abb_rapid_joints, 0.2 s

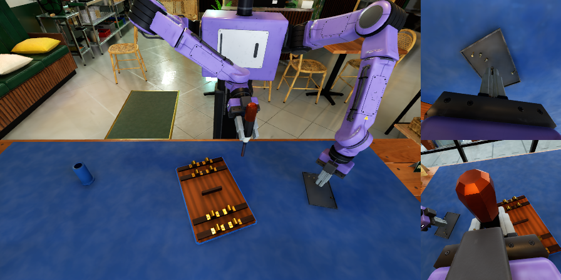R joints 117 16 57 121 12 77 -86, 513 30 232, 83 22 -51, 26 -97 0, 35. L joints 122 26 6 93 -19 -31 -31, 525 327 42, 9 -9 -99, 69 72 -1, 3. Torso joints 748. Base. Camera 989 -58 634, -74 -5 -68, -9 100 2
T_ROB_R: MoveAbsJ [117.0,15.6,57.1,121.2,12.3,77.2,-86.3], vmax, fine, tool0;
T_ROB_R: g_MoveTo 35.1;
T_ROB_L: MoveAbsJ [122.3,26.3,5.7,93.1,-19.5,-31.1,-31.2], vmax, fine, tool0;
T_ROB_L: g_MoveTo 2.6;
Set_torso [748.0];
Set_base [0.0,0.0,0.0];

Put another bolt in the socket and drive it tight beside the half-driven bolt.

T_ROB_R: MoveAbsJ [117.0,15.5,57.2,121.2,12.4,77.3,-86.4], vmax, fine, tool0;
T_ROB_R: g_MoveTo 26.1;
T_ROB_L: MoveAbsJ [125.2,29.5,6.5,95.7,-14.8,-31.1,-27.3], vmax, fine, tool0;
T_ROB_L: g_MoveTo 5.4;
